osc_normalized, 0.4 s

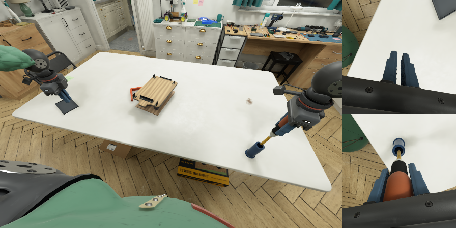R 478 -310 230, 0 0 -100, 97 -26 0, 34. L 473 672 162, 0 1 -100, 94 33 0, 9. Camera 132 20 611, 63 16 -76, 24 -97 0

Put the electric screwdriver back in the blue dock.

[-0.002, 0.002, -0.117, 0.000, 0.000, 0.000, 1.00, 0.000, 0.000, 0.000, 0.000, 0.000, 0.000, 0.83]
